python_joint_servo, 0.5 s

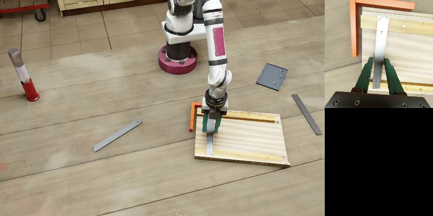R joints 1 44 100 -11 42 10, 419 -9 793, 0 0 -100, 37 93 0, 29. Camera 1045 -352 1668, -65 18 -74, 26 97 0
arm.servo_j([0.019, 0.766, 1.748, -0.192, 0.727, 0.175])
arm.gripper.move(0.029)

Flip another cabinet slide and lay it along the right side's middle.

arm.servo_j([0.045, 0.695, 1.767, -0.208, 0.796, 0.153])
